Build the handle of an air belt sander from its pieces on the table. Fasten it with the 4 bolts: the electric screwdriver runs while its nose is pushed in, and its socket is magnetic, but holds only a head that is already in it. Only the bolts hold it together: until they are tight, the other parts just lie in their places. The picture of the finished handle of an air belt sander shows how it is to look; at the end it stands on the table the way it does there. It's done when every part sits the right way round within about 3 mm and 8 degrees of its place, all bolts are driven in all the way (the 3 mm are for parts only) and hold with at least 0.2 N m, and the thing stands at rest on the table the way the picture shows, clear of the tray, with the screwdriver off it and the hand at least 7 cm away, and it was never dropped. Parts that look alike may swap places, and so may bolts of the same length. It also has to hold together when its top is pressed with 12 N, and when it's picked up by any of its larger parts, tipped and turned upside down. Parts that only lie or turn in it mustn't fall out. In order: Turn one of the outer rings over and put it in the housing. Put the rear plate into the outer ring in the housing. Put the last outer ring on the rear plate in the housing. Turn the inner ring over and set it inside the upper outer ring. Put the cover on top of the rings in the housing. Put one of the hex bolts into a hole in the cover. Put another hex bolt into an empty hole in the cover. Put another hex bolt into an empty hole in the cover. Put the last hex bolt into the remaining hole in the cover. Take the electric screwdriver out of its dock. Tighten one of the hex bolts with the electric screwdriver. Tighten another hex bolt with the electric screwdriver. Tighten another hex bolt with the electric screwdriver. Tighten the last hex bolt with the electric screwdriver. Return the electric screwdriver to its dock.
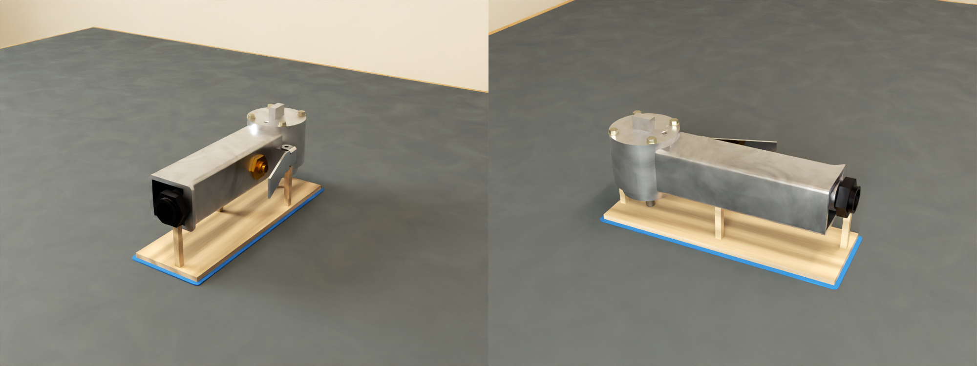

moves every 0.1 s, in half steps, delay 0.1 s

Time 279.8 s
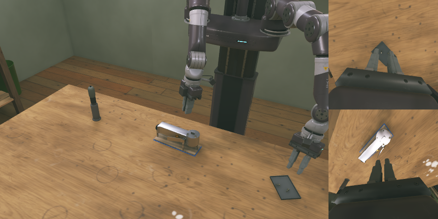C534 R522660479488599498546503411013e533549525 L617682417476595479435501576027e628567465

hold
hold
R500504504 L500502504
R500516504 L500514504
R500530502e500536500 L498530504
R498542502 L498542502
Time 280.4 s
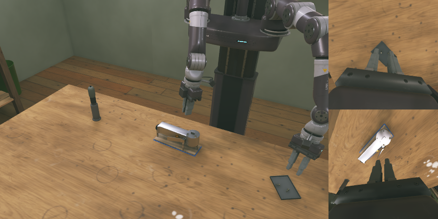C534 R522662479488599498546504411013e533550524 L617684417476595479435500576027e628569465

R498552502e500556502 L500550502
R498556502 L500554502
R500560504e500564502 L498560504e500562498
R500554502 L500552502e500556498
R500548504 L500546504e500548496
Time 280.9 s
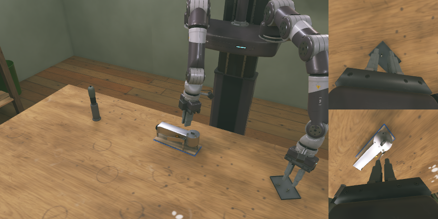C534 R522678479488599498546504411013e533565524 L617700417476595479435500576027e628584465

R500532502 L500530502
R498518504 L498518504
Le500508496
hold
hold
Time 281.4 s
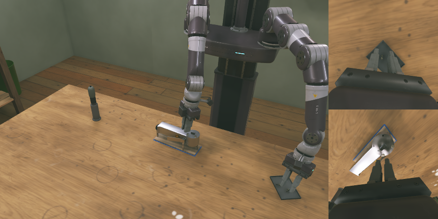C534 R522685479488599498546504411013e533574525 L617707417476595479435500576027e628592465

hold
R500500502
hold
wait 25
L500498502500500500497
L500500502
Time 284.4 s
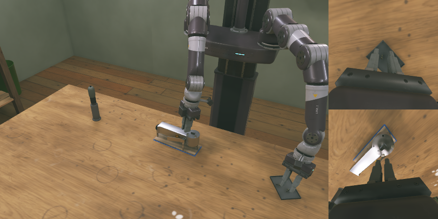C534 R522685479488599498546504411013e533574525 L617707417476595479435500576027e628592465

L498504502500496500497
L498506502
L498506502500496500497
L500504502500496500500
L500506502500496498497
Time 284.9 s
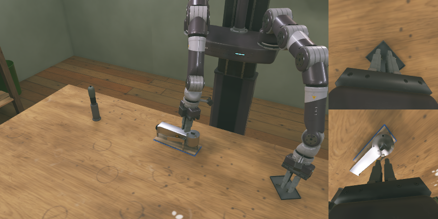C534 R522685479488599498546504411013e533574525 L617709417477595479433500574018e628594465

L500506502500496498500
L502508502500498500497
L502508502
L500508504
L498506504
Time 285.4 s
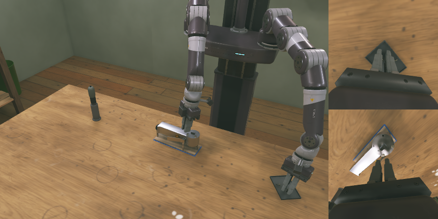C534 R522685479488599498546504411013e533574525 L618711417478595479431500572012e628597466

L498504504
L500502504
hold
L500500502
hold
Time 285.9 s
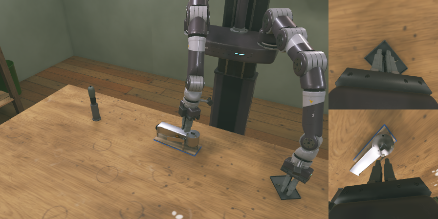C534 R522685479488599498546504411013e533574525 L618713417478595479431500572012e628599466

L500498502
hold
hold
L498498504
hold
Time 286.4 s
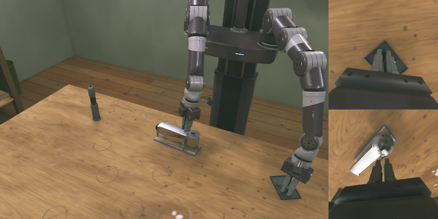C534 R522685479488599498546504411013e533574525 L618713417478595479431500572012e628599466

hold
L498498502500500500497
hold
hold
L500498504498500500497
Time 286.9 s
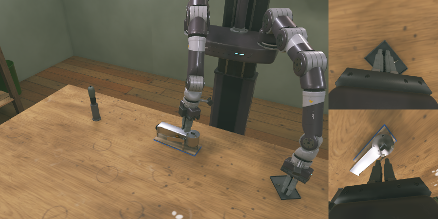C534 R522685479488599498546504411013e533574525 L618713417478595479431500572008e628599466

hold
L500498504500500500500
hold
hold
hold
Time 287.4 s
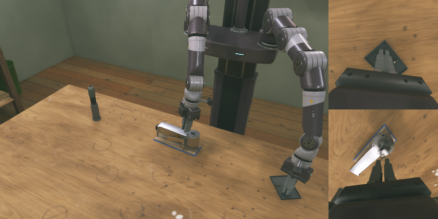C534 R522685479488599498546504411013e533574525 L618713417478595478431500572003e628599466

hold
hold
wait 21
R500496502500500500505 L498496502
R504488502500498498500 L498492502
R510476501500496496497 L500486502
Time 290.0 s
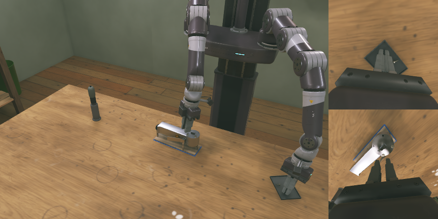C534 R522684479488599498546504411018e533574525 L618713417478595478431500572003e628599466

R520456501502490492500 L500476504
R530440498503486490500 L498468504
R534436496503486490500 L492460506500492502500
R534444496503486488500 L483458513500480504500
R524468499503488490500 L467462524500468508500
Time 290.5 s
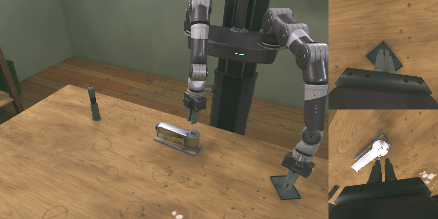C534 R529671478496600498556501417015e535564527 L617705417478595477427499569003e628591465

R514490501504494494500 L456470534501456514500
R506504502502498496500 L450478543503446518500e467468512
R502508502 L448484547503442520500
R500506504 L445484551501440522500
L439482551503436528500
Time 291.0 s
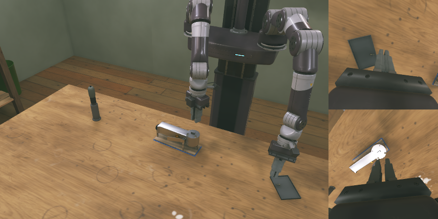C534 R532670478500600500559500419015e535563527 L604699427477592468405486528003e620580467

L435482554504434534500
L435480552504434536500
L435480552506438538500
L433480552508440542500
L431480552508442546500
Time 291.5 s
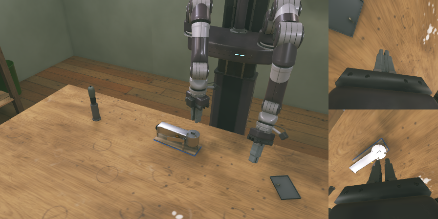C534 R532670478500600500559500419015e535563526 L586694441471585456416455469003e606576474

L429478552511444550500
L429478552513446551500
L429480552515450553500
L429482554519454555500
L429480552523456557500
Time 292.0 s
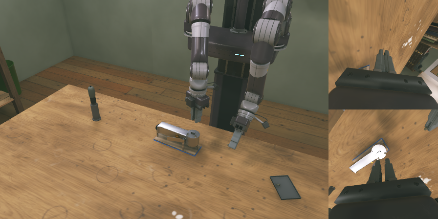C534 R532670478500600500559500419015e535563526 L567688456459575447471435430003e590576482

L429480550525458559500
L427478550527460561500
L427478554531462560500
L427480556535464560500
L433482552537470558500
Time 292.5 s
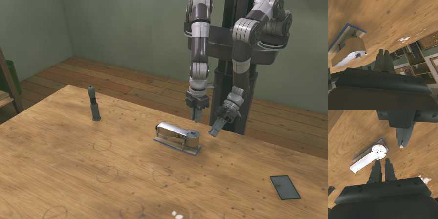C534 R532670478500600500559500419015e535563526 L549683468444563446529453416003e576579493

L442484545535476550500
L456484536528482541500
L471488526519488527500
L485492515511494515500
hold
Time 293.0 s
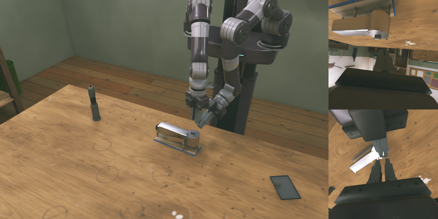C534 R532670478500600500559500419015e535563526 L535679479432552449559498419003e567581503

L498498502
hold
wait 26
R500500502
R500502502
R498506502
